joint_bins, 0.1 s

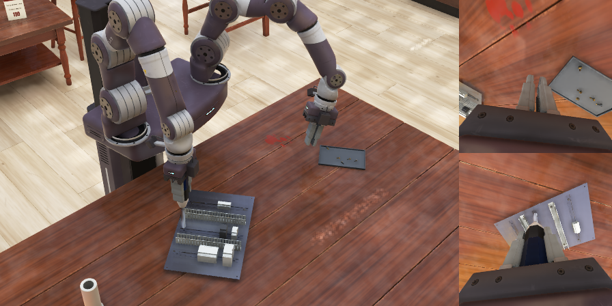R joints 12 -5 33 125 1 28 -28, 303 -239 156, 0 0 -100, -26 97 0, 33. L joints 22 20 51 77 23 45 -87, 406 262 63, -6 -32 -95, 72 64 -27, 10. Torso joints 657. Base. Camera 1071 -1062 1218, -46 62 -64, 80 60 1

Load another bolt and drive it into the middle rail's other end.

128 128 128 128 128 128 128 1 127 130 127 125 124 129 117 27 128 128 128 128
